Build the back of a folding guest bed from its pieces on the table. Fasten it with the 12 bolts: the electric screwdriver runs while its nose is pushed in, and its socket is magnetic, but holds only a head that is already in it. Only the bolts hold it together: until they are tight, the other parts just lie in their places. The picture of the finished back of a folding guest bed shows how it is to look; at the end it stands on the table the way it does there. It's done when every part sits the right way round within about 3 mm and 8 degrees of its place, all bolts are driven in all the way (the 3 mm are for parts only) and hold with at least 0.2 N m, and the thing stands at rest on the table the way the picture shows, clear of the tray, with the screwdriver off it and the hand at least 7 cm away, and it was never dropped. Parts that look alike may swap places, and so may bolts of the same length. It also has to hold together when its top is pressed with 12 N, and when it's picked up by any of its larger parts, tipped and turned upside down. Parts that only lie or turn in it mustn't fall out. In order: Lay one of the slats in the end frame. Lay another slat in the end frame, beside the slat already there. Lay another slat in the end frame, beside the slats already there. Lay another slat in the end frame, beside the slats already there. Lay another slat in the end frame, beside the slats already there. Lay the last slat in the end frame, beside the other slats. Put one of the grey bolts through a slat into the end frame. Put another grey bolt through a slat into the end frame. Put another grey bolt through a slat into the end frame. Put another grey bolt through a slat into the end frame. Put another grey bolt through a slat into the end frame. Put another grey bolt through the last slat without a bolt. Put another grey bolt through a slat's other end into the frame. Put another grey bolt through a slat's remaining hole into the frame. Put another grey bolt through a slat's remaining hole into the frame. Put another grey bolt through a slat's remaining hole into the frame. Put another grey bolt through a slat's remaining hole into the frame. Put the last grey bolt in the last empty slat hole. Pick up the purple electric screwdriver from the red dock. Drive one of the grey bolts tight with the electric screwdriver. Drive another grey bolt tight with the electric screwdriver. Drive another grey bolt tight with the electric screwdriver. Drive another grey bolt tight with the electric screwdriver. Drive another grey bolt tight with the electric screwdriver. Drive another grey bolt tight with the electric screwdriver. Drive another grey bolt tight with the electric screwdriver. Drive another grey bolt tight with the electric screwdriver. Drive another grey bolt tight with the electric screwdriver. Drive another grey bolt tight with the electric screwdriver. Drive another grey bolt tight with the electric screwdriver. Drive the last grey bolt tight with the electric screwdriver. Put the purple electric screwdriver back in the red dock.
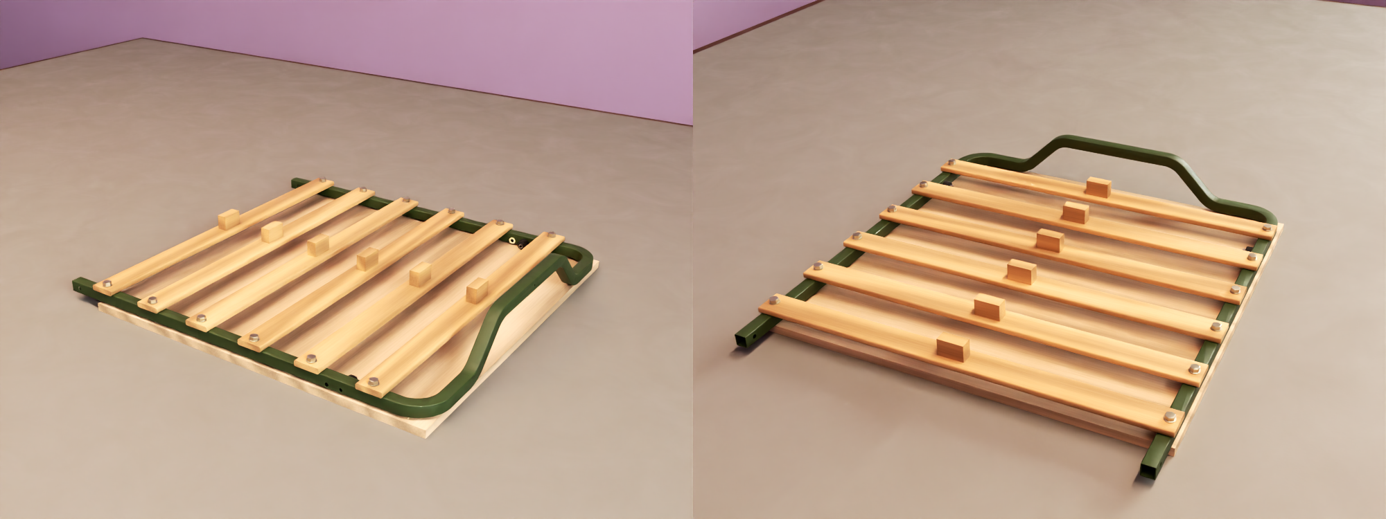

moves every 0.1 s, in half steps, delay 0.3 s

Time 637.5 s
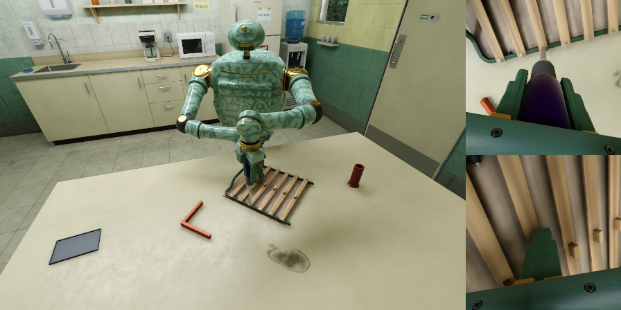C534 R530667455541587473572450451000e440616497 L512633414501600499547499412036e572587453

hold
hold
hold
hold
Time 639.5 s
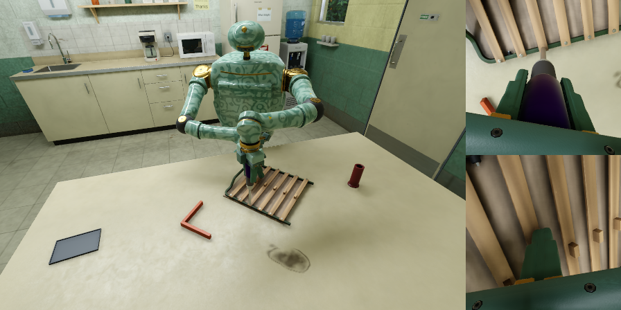C534 R530667455541587473572450451000e439617497 L512634414501600500547499412036e573585452

L502494500
L502484498
L500474500
L489472507
L478480513
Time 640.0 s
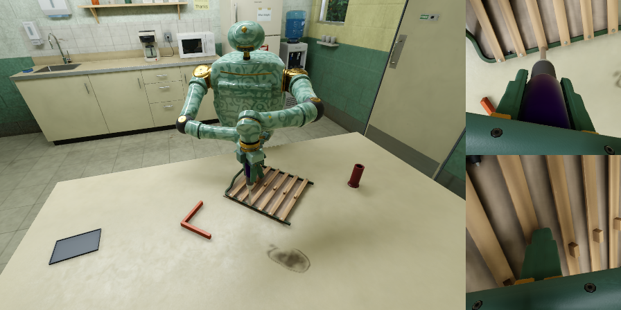C534 R530667455541587473572450451000e439617497 L512633414501600500547499412036e573584452

R502508502 L466488522
R502506500 L460496530
R502502500 L468506524
R502498502 L483510514
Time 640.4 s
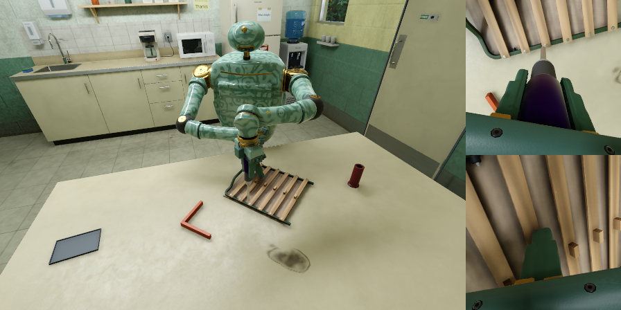C534 R530667455541587473572451451000e439617497 L509628416501600499547499412036e570581452

L493508506
R500496502 L498504502
hold
hold
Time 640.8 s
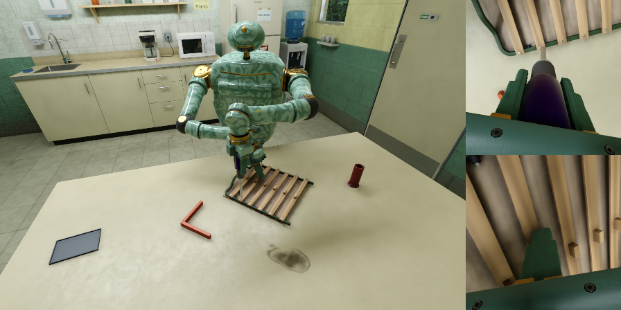C534 R530667455541587473572451450000e440616497 L503630420501600500547499412036e567582452

hold
hold
hold
hold
hold
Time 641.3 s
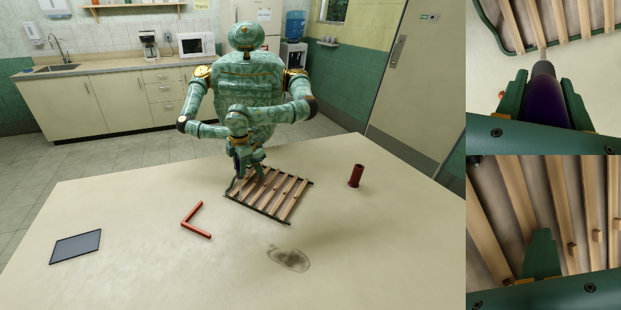C534 R530667455541587473572451450000e440616497 L503631420501600500547499412036e567582452

L500498502
L498502502
L498504502
L498504502
L500504502
L500506502
R500500500 L500506502500492500500
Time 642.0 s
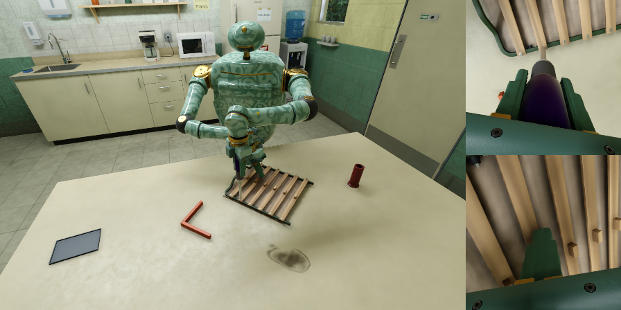C534 R530667455541587473572451450000e440616497 L503631420501600500547499412036e567583452

L500506502500478500500
L502504500500466500500
L502504500502464500500
L500504500500464500500
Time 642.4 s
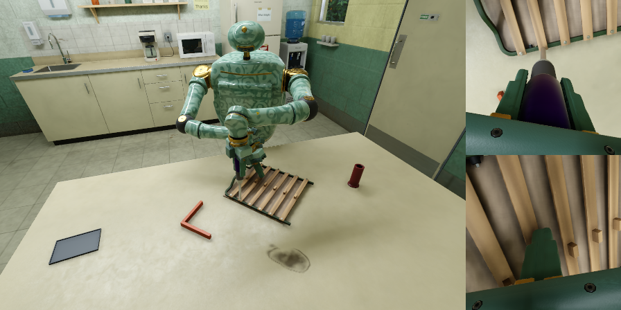C534 R530667455541587473572451450000e440616497 L503632420500600499554499416036e567582452

L500504502498464498500
L500504502500464500500
L502504500500462500500
L500504500500462500500
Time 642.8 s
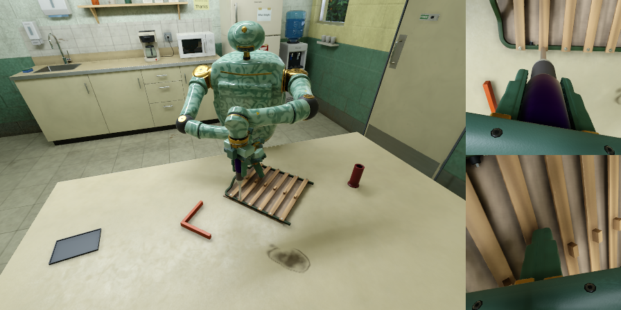C534 R530667455541587473572451450000e440616497 L503632420500600500575499434036e567581452

L500504500500464500500
L500504502500464500500
L500506502500464500500
L500506502500464500500
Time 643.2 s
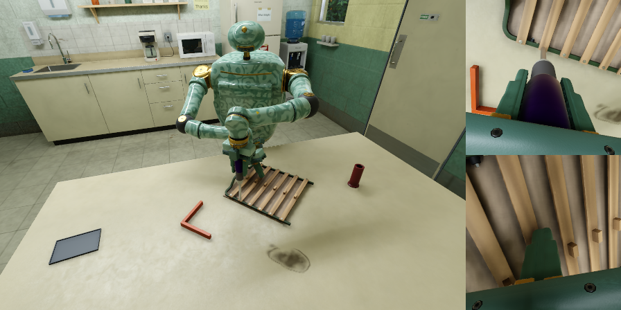C534 R530667455541587473572451451000e440616497 L503632420500600500590500457036e567579452

L500504500500464500500
L502504500500472500500
L500504500500486500500
L500504502
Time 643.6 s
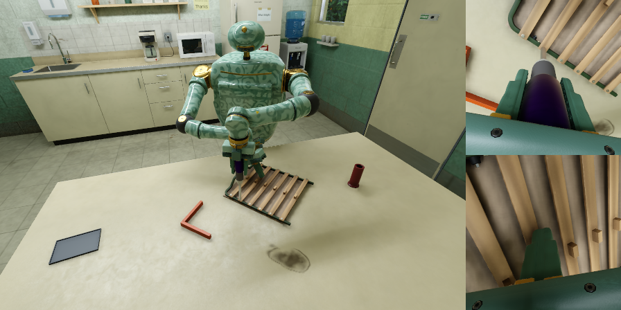C534 R530667455541587473572451451000e440616497 L503633420500600500599500483036e567577452

hold
hold
hold
L502506500
